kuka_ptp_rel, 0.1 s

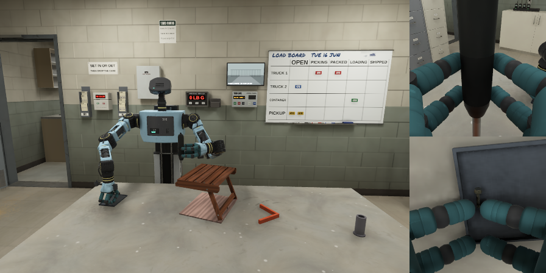R joints 64 19 -77 48 69 -77 -140, 588 -183 7, 0 0 -100, -98 20 0, 3, tips 19 -10 109, 19 10 109, -19 10 109, -19 -10 109. L joints 36 28 2 74 104 -70 24, 639 236 331, 52 -85 0, -85 -52 0, 21, tips 19 19 130, 19 -19 130, -19 -19 130, -19 19 130. Torso joints 690. Base. Camera 1825 425 625, -98 -6 -18, -6 100 0

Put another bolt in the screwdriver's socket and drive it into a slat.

R: GRIP(3.0)
L: PTP_REL {A1 0.67, A2 -0.30, A3 -0.31, A4 -1.07, A5 -0.12, A6 -0.03, A7 -0.52}
L: GRIP(6.4)
L: SET_index({index_x 0.0, index_y -1.0, index_z 0.0})
